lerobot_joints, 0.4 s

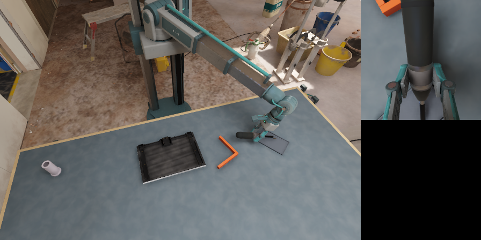R joints -29 80 181 181 -17 -92 -53, 747 313 58, -3 -35 -93, -99 11 0, 34. Torso joints 690. Base. Camera 1177 -179 909, -59 14 -79, 27 96 -3
{"j1.pos": -29.3, "j2.pos": 79.5, "j3.pos": 180.8, "j4.pos": 180.8, "j5.pos": -17.0, "j6.pos": -91.7, "j7.pos": -53.3, "grip.pos": 35, "t1.pos": 690.0, "forward.pos": 0.0, "left.pos": 0.0, "turn_left.pos": 0.0}

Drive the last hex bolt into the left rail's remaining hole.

{"j1.pos": -29.1, "j2.pos": 79.5, "j3.pos": 178.7, "j4.pos": 178.7, "j5.pos": -14.8, "j6.pos": -95.1, "j7.pos": -43.1, "grip.pos": 0, "t1.pos": 690.1, "forward.pos": 0.0, "left.pos": 0.0, "turn_left.pos": 0.0}
